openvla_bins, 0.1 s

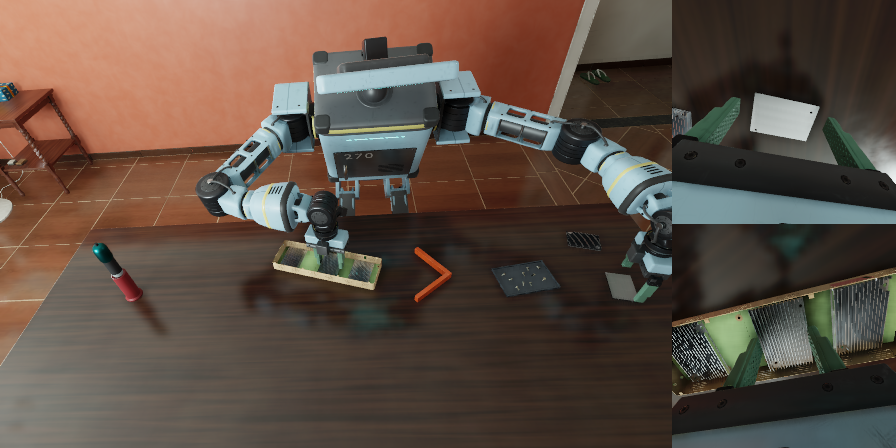R -16 110 1123, 9 72 69, 95 16 -28, 56. L 768 144 990, 8 72 69, -25 69 -68, 104. Base. Camera 887, -8 -72 -69

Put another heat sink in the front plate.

130 129 128 128 128 128 105 128 128 128 128 128 128 240 128 128 128
